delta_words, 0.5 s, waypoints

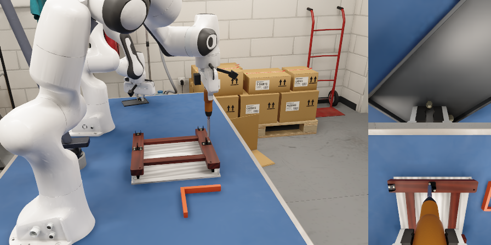R 80 363 1150, 3 100 1, 11 0 -99, 35. L -284 603 1864, 0 100 0, -91 0 41, 8. Camera 618, -1 38 93, 100 3 0

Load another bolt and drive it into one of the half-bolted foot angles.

R left 14 up 27 away 15 tipaway 0 close 35 L up 1 close 8
